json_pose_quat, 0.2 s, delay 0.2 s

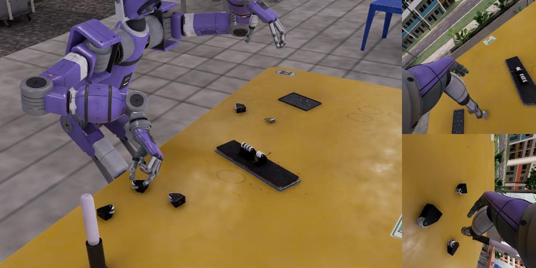R 460 -451 79, -7 -69 -72, 98 7 -17, 17, tips 15 24 125, 15 70 125, 6 43 74, -10 41 66. L 572 108 341, 0 0 -100, -100 0 0, 96, tips 15 12 123, 21 -106 124, 4 -106 125, -13 -107 122. Base. Camera 1310 -1400 905, -49 73 -48, 84 54 -3
{"right": {"position": [0.460, -0.451, 0.079], "rotation": [0.212, 0.608, 0.702, -0.304], "gripper": 0.017, "thumb": [0.015, 0.024, 0.125], "index": [0.015, 0.070, 0.125], "middle": [0.006, 0.043, 0.074], "ring": [-0.010, 0.041, 0.066]}, "left": {"position": [0.572, 0.108, 0.341], "rotation": [0.000, 0.706, -0.708, 0.001], "gripper": 0.096, "thumb": [0.015, 0.012, 0.123], "index": [0.021, -0.106, 0.124], "middle": [0.004, -0.106, 0.125], "ring": [-0.013, -0.107, 0.122]}, "base": [0.000, 0.000, 0.000]}

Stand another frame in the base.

{"right": {"position": [0.422, -0.522, 0.072], "rotation": [0.265, 0.658, 0.648, -0.278], "thumb": [0.015, 0.025, 0.125], "index": [0.015, 0.070, 0.126]}}
